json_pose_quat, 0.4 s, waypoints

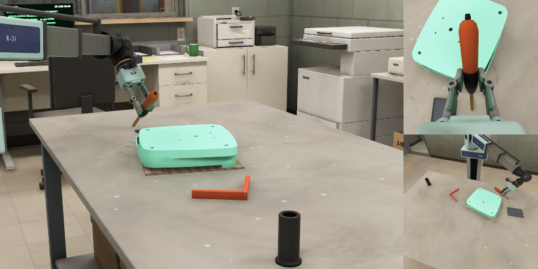R 625 444 134, 18 -58 -79, -98 -17 -10, 30. Base. Camera 43 -1250 473, 40 88 -23, 91 -42 -1
{"arm": {"position": [0.625, 0.444, 0.134], "rotation": [0.169, 0.714, -0.621, 0.276], "gripper": 0.030}, "base": [0.000, 0.000, 0.000]}

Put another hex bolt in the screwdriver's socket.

{"arm": {"position": [0.742, 0.410, 0.197], "rotation": [0.291, 0.671, -0.484, 0.481], "gripper": 0.000}}
